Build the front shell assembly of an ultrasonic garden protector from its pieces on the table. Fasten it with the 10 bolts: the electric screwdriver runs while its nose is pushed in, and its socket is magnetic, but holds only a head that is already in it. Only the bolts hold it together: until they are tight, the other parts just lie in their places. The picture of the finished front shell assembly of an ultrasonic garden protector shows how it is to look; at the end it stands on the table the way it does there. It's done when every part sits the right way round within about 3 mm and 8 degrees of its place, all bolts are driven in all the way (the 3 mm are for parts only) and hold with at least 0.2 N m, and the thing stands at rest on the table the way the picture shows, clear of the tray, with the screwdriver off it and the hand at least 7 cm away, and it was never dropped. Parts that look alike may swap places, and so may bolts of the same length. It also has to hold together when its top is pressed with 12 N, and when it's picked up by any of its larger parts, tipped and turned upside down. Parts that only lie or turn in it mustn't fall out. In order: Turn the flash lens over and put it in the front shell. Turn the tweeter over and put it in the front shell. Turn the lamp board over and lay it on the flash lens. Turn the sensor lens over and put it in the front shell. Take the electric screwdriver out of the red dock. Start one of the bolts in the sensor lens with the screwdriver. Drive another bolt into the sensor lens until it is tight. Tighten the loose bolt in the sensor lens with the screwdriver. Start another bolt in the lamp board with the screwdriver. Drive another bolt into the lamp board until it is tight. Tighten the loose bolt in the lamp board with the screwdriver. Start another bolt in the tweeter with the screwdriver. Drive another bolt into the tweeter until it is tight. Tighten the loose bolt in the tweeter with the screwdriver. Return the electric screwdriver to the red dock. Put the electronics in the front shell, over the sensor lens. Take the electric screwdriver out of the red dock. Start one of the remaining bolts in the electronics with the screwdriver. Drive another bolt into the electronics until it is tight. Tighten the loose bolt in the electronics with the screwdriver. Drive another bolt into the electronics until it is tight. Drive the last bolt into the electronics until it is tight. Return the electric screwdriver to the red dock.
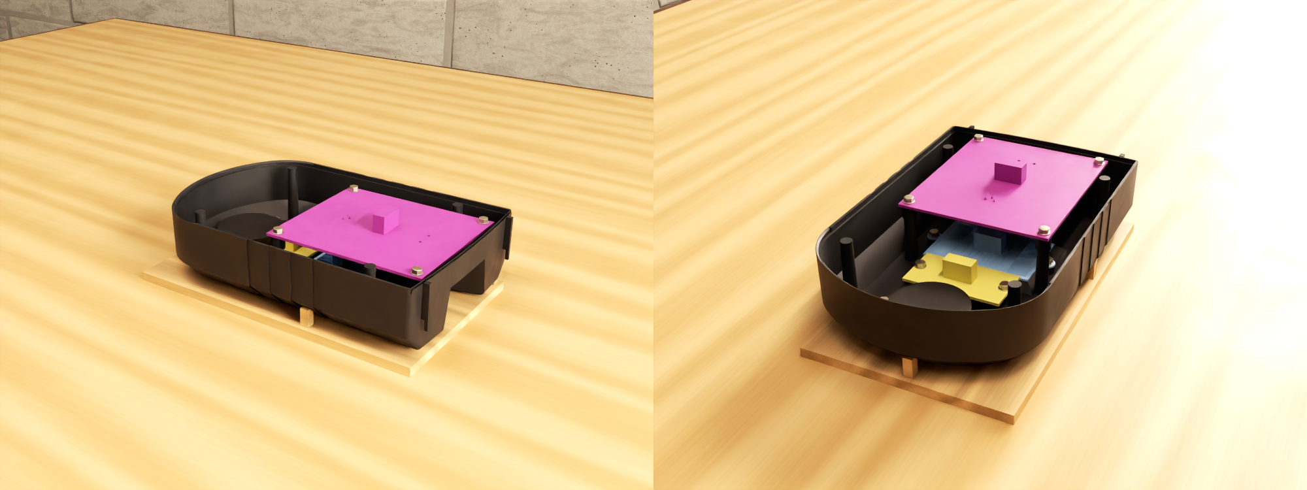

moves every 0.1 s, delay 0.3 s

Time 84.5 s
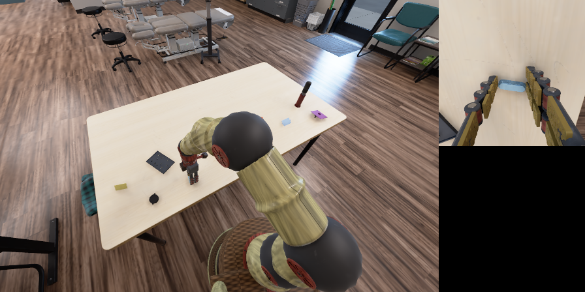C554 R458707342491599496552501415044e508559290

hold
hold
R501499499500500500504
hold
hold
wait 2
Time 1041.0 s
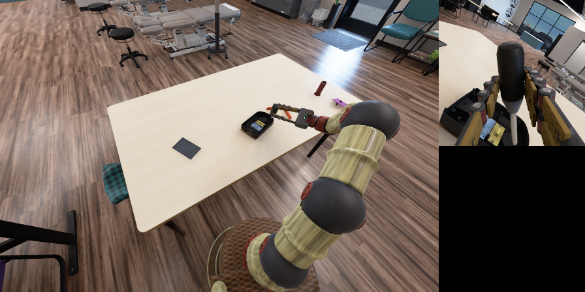C554 R572649414415510551540448576036e588572314

R500497498 B523444499
B526440499
B527436500
B528433500
B529431500
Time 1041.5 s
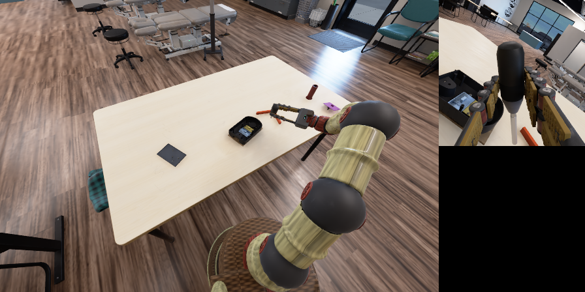C554 R572649414415510551540448576036e588572314

B530429499
B530428500
B530428500
B530429500
B529431499
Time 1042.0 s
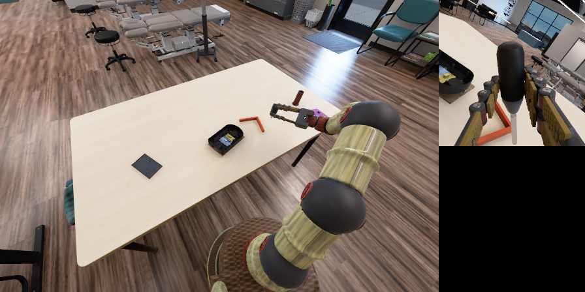C554 R571649414415510551540448576036e588572314

B528433499
B527436500
B526440500
B524444500
B521449500
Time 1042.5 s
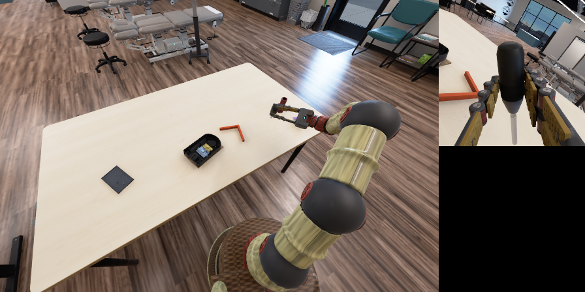C554 R571649414415510551540448576036e587572314

B519455500
B516461500
B514468500
B511474500
B508481499
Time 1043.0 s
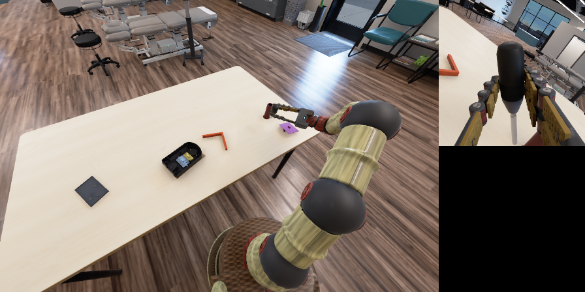C554 R571649414415510551539448576036e586571313

B504489500
hold
hold
hold
hold
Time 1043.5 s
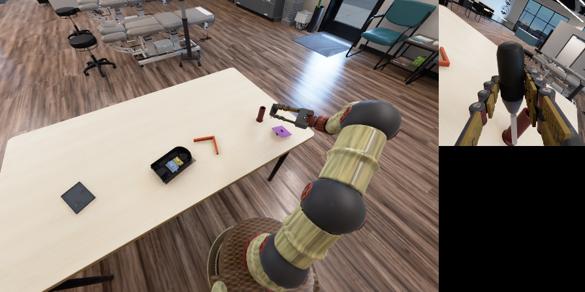C554 R570649414415510551539448576036e586571313

hold
hold
R499497499
hold
hold
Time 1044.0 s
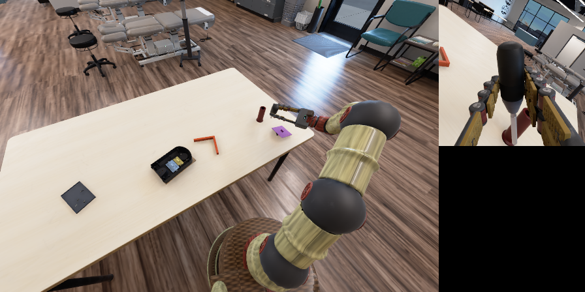C554 R571649414415510551540448576036e587572314

hold
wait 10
R499496500499501500500
R499493503498502501500
R497486509495505501500
R496480516491508503500
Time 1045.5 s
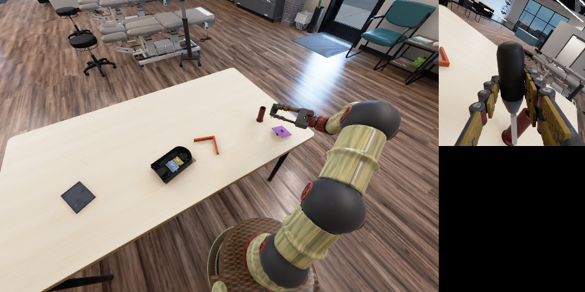C554 R571649414415510551540448576036e587572314

R494474524488511504500
R493471530485514506500
R493470536484518509500
R492472540484521512500
R492478539485521513500
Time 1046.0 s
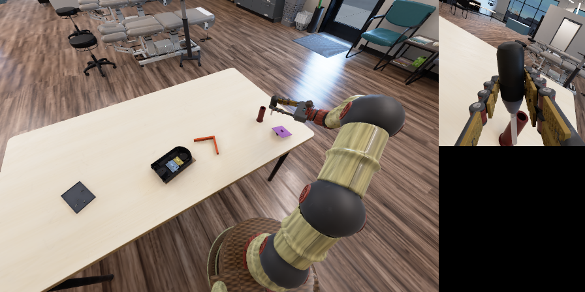C554 R570641423421514560551461576036e583566312

R493484537488519513500
R494489529491516512500
R496494520494512509500
R498496510497507505500
R499497503499503502500
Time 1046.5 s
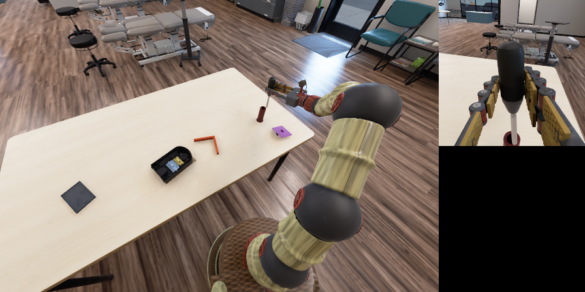C554 R567631442441518579579493561036e573558310

hold
hold
hold
hold
hold
hold
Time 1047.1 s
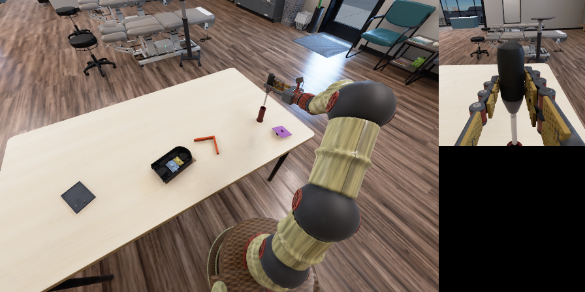C554 R567631447447518583584501554036e569557310

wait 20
R499499498
R499501498
R499505498
R500510498
R500516498
R499520498
R498523498
R498525498
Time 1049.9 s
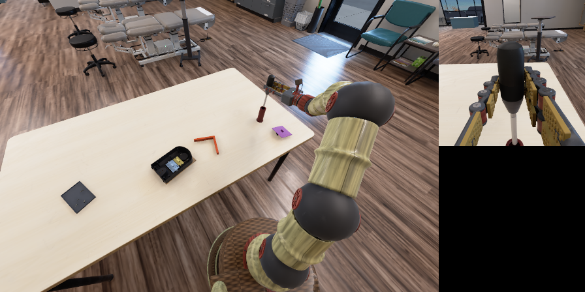C554 R567633446447518583584501554036e570558311

R499527498
R499527499
R499524499
R499519499
R499513498
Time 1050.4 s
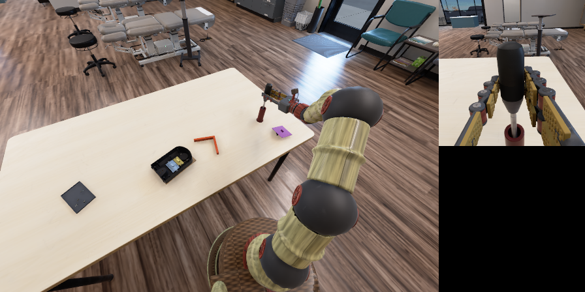C554 R566646446447518583584501554036e572564316

R500507498
R500501498
R500499499
R499498499
hold
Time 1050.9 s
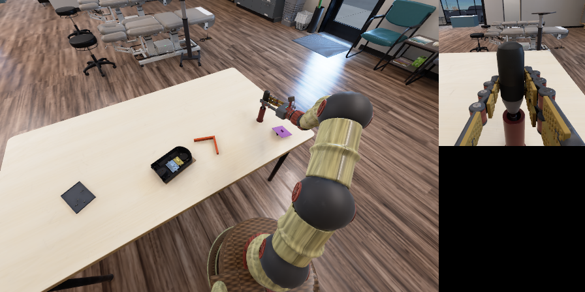C554 R566657446447518583584501554036e574570320

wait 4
R499499499
R499501499
R499502499
R500502499
R500502498
